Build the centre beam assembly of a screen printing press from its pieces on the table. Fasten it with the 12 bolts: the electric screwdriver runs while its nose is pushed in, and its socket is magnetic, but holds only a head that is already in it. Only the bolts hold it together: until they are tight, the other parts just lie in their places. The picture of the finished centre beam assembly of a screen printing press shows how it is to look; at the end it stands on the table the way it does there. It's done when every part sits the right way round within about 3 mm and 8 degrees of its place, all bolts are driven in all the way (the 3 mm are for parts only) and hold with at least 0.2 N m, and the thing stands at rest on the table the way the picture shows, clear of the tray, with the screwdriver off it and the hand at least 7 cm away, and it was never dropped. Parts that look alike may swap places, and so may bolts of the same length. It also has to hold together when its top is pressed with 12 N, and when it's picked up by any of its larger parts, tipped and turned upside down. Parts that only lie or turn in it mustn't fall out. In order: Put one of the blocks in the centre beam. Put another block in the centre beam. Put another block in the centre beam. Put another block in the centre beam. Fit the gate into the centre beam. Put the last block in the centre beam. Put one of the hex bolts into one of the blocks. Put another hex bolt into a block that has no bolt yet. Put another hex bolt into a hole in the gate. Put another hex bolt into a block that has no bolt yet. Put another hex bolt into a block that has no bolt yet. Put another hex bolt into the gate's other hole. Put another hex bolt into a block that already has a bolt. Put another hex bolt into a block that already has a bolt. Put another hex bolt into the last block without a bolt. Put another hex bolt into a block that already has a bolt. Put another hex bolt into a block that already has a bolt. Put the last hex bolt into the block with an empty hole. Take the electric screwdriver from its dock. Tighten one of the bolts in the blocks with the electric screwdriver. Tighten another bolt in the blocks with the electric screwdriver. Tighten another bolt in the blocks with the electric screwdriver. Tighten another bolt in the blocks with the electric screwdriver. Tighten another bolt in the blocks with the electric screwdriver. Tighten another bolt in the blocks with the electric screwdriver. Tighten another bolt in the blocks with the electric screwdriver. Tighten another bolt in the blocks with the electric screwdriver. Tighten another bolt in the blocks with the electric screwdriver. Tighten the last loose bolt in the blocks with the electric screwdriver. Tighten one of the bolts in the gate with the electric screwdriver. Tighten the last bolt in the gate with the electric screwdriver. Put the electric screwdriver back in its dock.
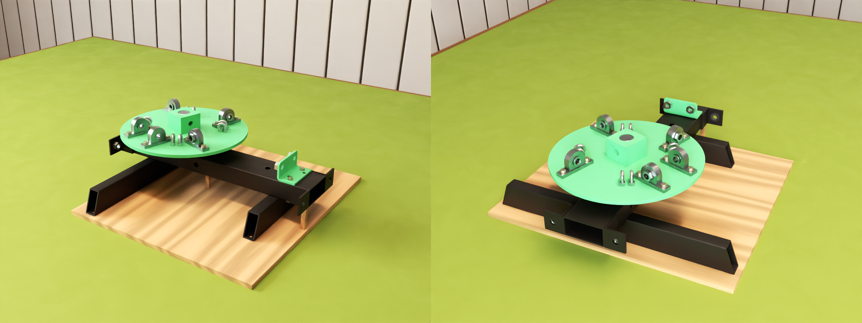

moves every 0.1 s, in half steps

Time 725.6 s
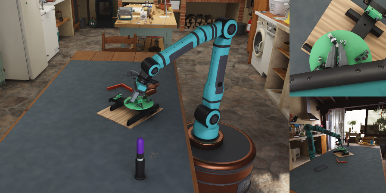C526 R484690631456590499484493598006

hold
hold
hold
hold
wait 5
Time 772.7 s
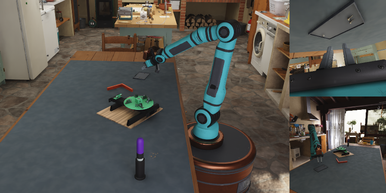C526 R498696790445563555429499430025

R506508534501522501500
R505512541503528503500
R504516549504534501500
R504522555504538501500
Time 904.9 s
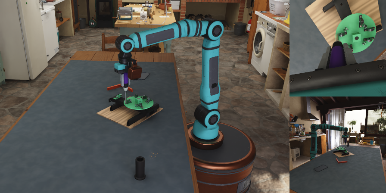C526 R475662626500600500580500561029

R520456513
R538476526
R541498531
R535516527
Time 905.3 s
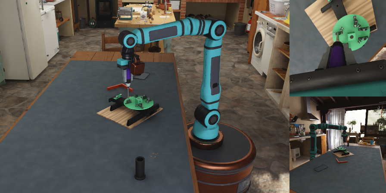C526 R478657628499600500580500561029

R521520516
R511518508
R506510505
hold
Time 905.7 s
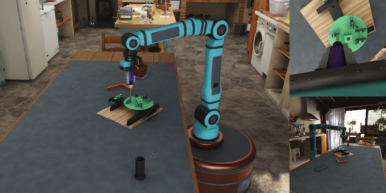C526 R482660631499600500580500561029

R502500501
R502498501
hold
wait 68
R503502502
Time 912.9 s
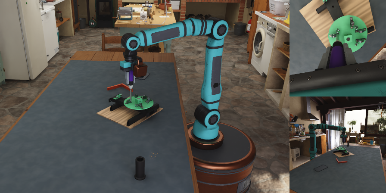C526 R482661631500600500580500561029

R504508501
R504510501
R502508501
R502504501
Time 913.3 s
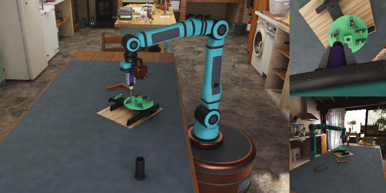C526 R482662631499600500580500561029

hold
hold
R502504501
hold
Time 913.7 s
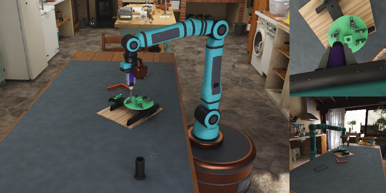C526 R482663631500600500580500561029

R502506501
hold
hold
R502506501
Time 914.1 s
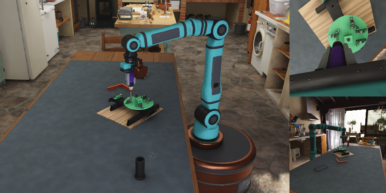C526 R482663631499600500580500561029

hold
hold
hold
R502504501
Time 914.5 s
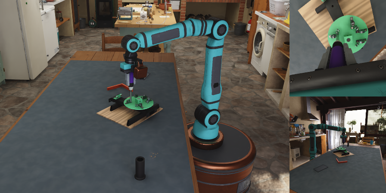C526 R482663631499600500580500561029

R502506501
hold
hold
hold
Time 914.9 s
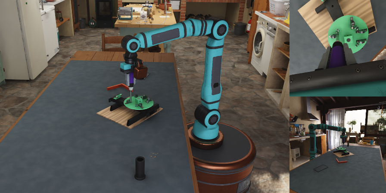C526 R482664631499600500580500561029

R502506501
hold
hold
R502506501
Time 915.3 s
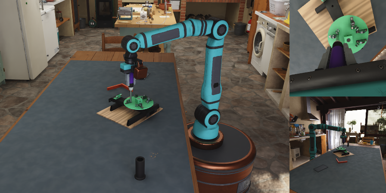C526 R482664631499600500580500561029

hold
hold
hold
R502506501
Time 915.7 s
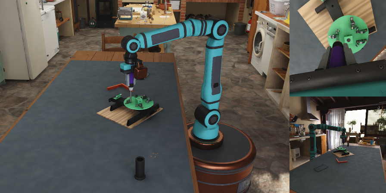C526 R482664631500600500580500561029

hold
R502506501
R502506501
hold
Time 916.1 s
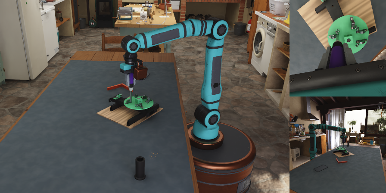C526 R482665631500600500580500561029

R502506501
hold
R502508501
hold
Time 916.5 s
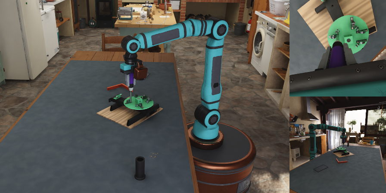C526 R482665631500600500580500561029

R502506501
hold
R502506501
hold
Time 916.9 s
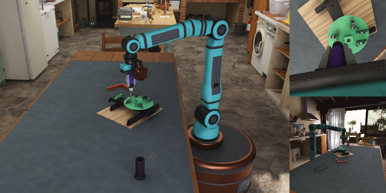C526 R482665631499600500579500561029

R502508501
hold
hold
hold
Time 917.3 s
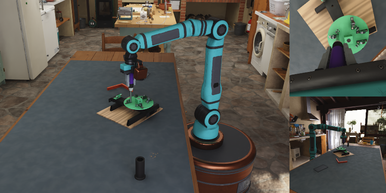C526 R482665631500600500580500561029

hold
hold
hold
hold
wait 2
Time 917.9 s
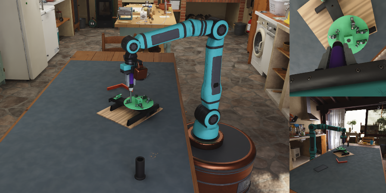C526 R482665631500600500580500561029

hold
hold
hold
hold
hold
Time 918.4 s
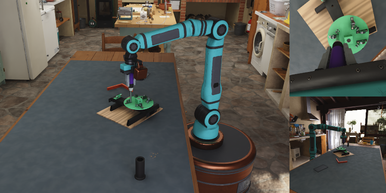C526 R482665631500600500580500561029

hold
hold
hold
hold
hold
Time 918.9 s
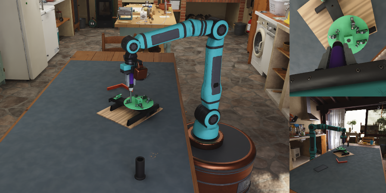C526 R482665631500600500580500561029

hold
hold
hold
hold
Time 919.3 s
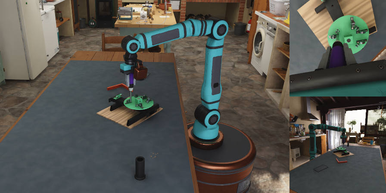C526 R482665631500600500580500561029

hold
hold
hold
hold
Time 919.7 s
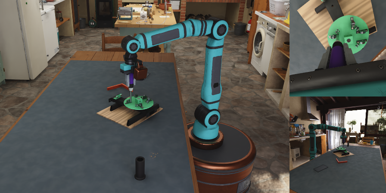C526 R482665631500600500580500561029

hold
hold
hold
hold
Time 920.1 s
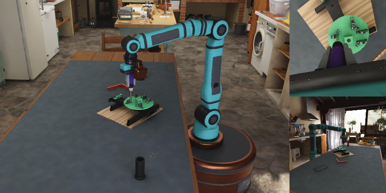C526 R482665631500600500580500561029

hold
hold
R502502501
R502492501
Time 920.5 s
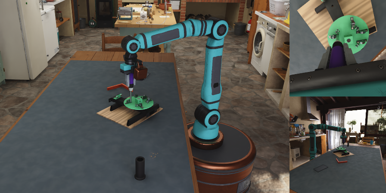C526 R482665631500600500580500561029

R503482500
R504472501
R508466496
R524460485
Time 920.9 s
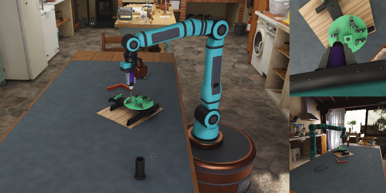C526 R483661630500600500580500561029

R539470472
R554484458
R562494454
R556502459
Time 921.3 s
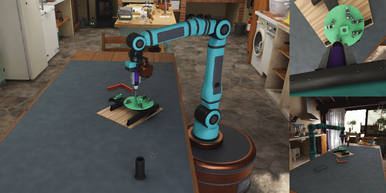C526 R491659624499600500580500561029

R542506471
R525506484
R512506494
hold
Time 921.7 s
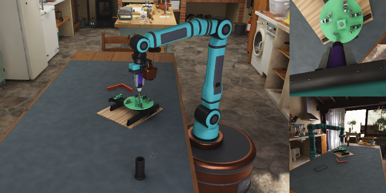C526 R495661621500600500580500561029

hold
R502498501
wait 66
R503498502
R506502502
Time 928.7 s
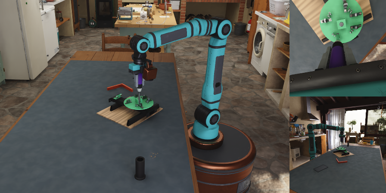C526 R495661621500600500580500561029

R506504502
R504504501
R502504501
hold
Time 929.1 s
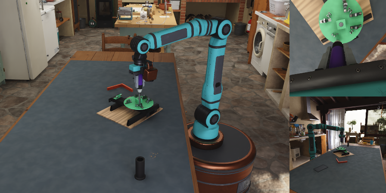C526 R495662621499600500580500561029

R500500503
R499500502
R498500503
hold
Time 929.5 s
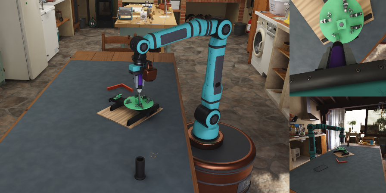C526 R495662621500600500580500561029

R499500502
R502500501
hold
hold
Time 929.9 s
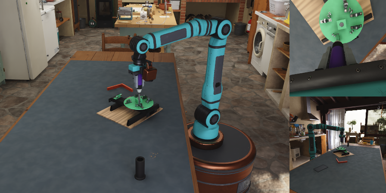C526 R495662621500600500580500561029

hold
hold
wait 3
R502502501
R503504502
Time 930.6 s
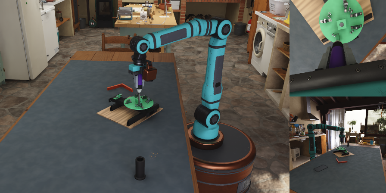C526 R495662621500600500580500561029

hold
R503504502
R502506501
hold
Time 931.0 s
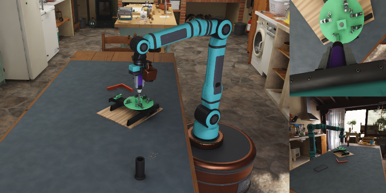C526 R495663621500600500580501561029

hold
R503504502
R503504502
R502506501
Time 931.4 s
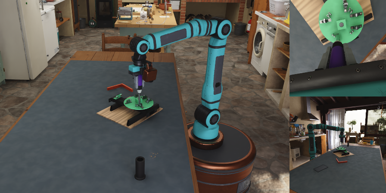C526 R495663621500600500580500561029

hold
hold
R502504501
R502506501
